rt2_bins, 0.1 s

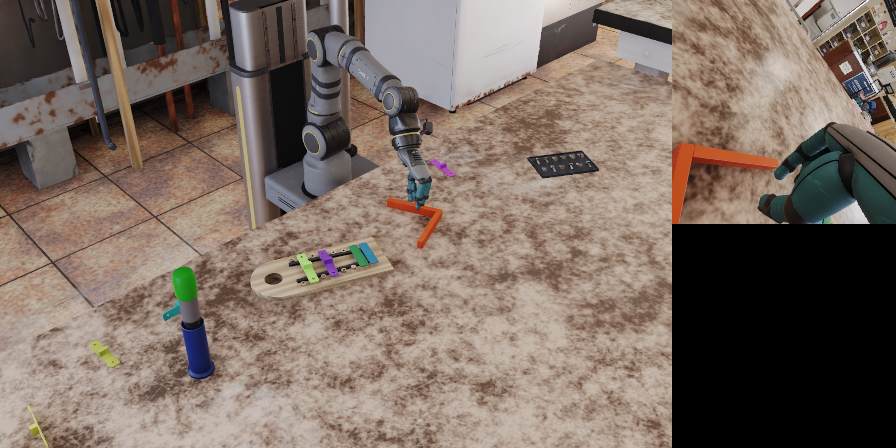R 492 -107 74, -5 -15 -99, 96 -30 0, 9, tips 13 24 104, 13 55 105, 5 36 62. Base. Camera 1416 -1090 967, -63 52 -58, 65 76 -3

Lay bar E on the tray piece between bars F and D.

0 124 145 128 126 128 128 227 128 128 128 128 128 128 128 128 128 128 128 128
